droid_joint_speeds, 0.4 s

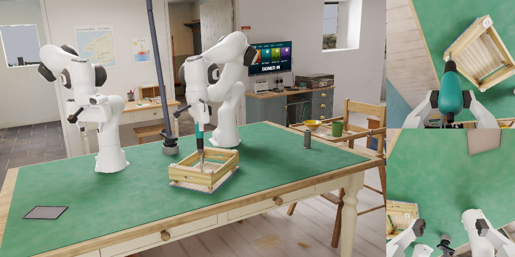R joints -143 52 131 150 -38 73 59, 400 -470 319, 0 0 -100, -71 -71 0, 78. L joints -6 32 56 94 -29 69 -43, 568 -55 297, 0 1 -100, -99 17 0, 35. Camera 1746 -580 650, -89 37 -27, 40 91 -6

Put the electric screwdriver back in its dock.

[0.00, 0.00, 0.00, 0.00, 0.00, 0.00, 0.00, 0.03, 0.00, 0.00, 0.00, 0.00, 0.00, 0.00, 0.00, 0.69]
